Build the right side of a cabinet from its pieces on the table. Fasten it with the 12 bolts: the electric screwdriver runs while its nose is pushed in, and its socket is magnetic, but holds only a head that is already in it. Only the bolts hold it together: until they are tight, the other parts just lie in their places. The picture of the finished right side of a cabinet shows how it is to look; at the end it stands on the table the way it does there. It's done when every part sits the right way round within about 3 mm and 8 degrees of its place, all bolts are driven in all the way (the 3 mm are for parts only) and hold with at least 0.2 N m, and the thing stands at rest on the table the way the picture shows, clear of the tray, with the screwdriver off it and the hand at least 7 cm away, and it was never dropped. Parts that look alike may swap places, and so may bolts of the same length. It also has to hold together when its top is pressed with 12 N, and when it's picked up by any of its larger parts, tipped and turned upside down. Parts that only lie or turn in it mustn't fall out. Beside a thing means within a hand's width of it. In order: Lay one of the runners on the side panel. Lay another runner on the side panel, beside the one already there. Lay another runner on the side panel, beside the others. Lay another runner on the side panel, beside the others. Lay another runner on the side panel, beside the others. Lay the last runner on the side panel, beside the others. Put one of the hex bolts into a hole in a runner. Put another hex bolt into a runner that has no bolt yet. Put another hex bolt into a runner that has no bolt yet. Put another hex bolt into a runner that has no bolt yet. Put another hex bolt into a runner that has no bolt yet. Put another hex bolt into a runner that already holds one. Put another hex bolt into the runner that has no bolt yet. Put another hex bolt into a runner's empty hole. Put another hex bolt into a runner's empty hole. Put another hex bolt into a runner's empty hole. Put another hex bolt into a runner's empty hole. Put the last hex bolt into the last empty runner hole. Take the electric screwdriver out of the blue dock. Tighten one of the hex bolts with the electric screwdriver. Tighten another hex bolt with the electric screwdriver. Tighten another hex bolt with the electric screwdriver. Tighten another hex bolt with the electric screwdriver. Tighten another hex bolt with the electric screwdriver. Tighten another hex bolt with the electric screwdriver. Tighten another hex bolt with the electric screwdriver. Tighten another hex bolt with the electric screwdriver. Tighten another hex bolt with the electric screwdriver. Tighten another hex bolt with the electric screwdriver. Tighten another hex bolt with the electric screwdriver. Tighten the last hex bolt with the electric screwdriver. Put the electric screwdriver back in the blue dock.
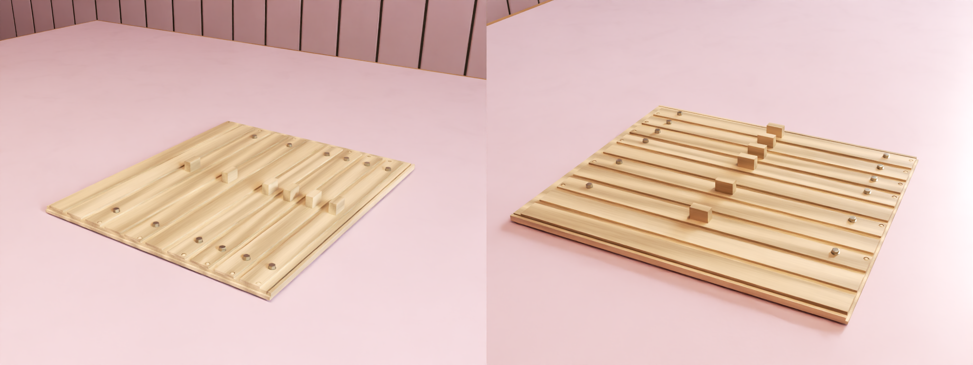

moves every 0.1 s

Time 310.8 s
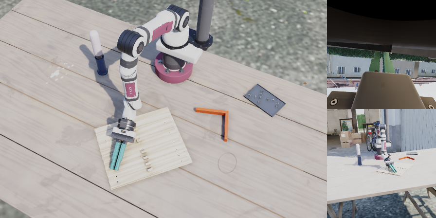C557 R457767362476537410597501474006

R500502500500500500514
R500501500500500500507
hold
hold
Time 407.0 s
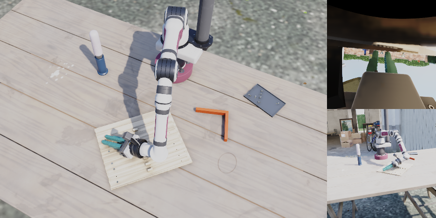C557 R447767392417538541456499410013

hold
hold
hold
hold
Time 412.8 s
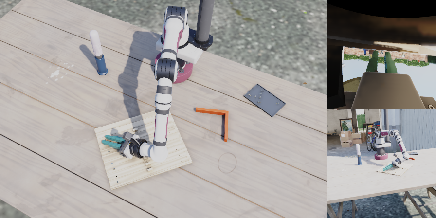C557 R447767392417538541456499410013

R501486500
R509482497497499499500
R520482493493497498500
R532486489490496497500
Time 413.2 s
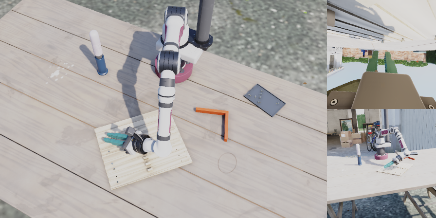C557 R451760391416541536458495409013

R543491487488496495504
R548495488486496494500
R550499490486496493500
R550501493487497492500
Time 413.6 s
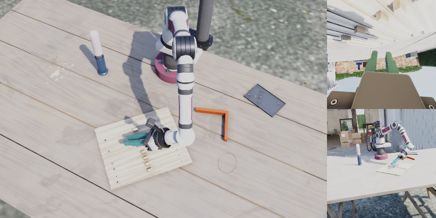C557 R468757386418552523463482409017

R551501496488497491500
R552501498489498490500
R553501500489498490500
R553501503490498489503
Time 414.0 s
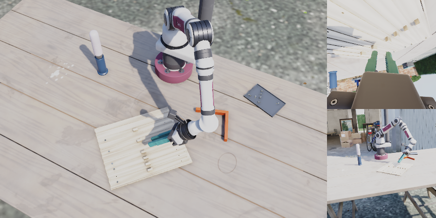C557 R494758385425566506465468412017

R553501507491499489500
R552501508492499489500
R551502509493499488497
R551501511494500488500
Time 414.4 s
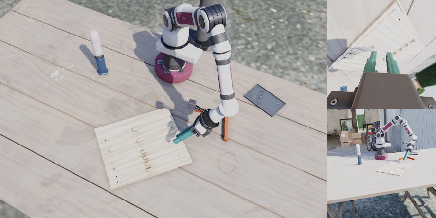C557 R517758388437577494462463415020

R551501514495500488500
R550501516496500488500
R550501517496500488500
R549502520497501487500
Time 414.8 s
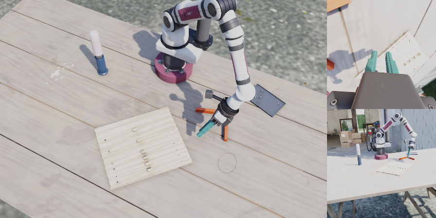C557 R539758395450586487456463418017

R547502522499501487500
R545501523500501488500
R545500524500501489500
R544500527501501489500
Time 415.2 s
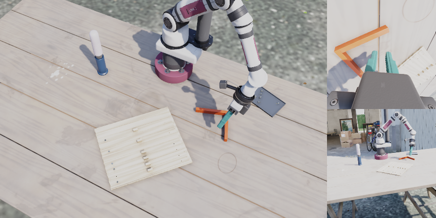C557 R556758404464592486450468419017

R543500530502501488500
R541501532502501489500
R540502534503501489500
R538502535504501489500
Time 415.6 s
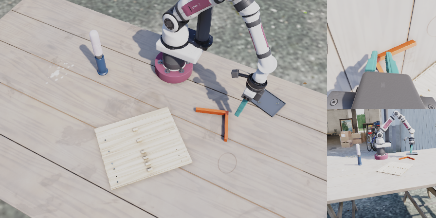C557 R577758419480597487445478420017

R536503537505502490500
R534504539506502491500
R532505540506501491500
R527510537506501492500
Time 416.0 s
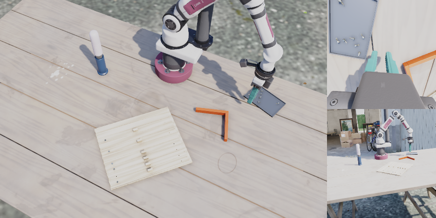C557 R592760436492600494441491420017

R522516532506501494500
R514520521505501496500
R506519511
R502512505
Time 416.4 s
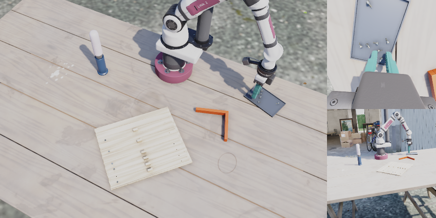C557 R598768445498600500440498420017

hold
R501501500
R500500500500500499500
R500500500
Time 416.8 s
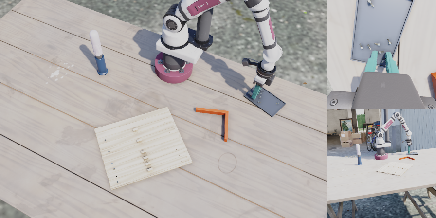C557 R598769446498600500440499420017

hold
hold
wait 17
R500502500
R501505500
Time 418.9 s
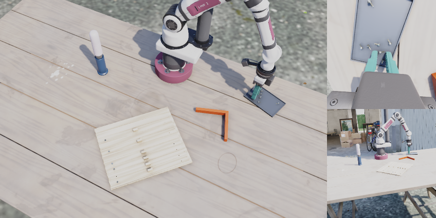C557 R598769446499600500440499420017

R501506499
R501506499
hold
hold
R500501500500500500492
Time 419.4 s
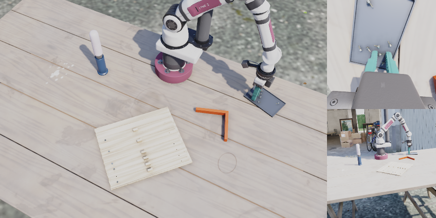C557 R598771445499600500440499420017

hold
hold
hold
hold
R500501500500497500497
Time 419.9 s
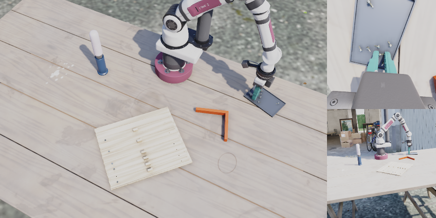C557 R598771445499600500440499420012

R500501501500493500500
R500501501500490500500
R500501501500489500500
R500500502500489500500
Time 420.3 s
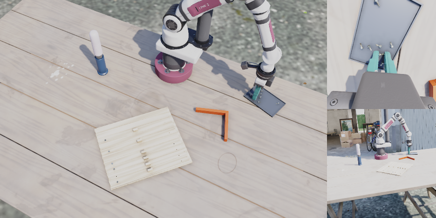C557 R598771446499600500451499413012

R500500502500490500500
R500500501500490500500
R500500501500489500500
R500500502500489500500
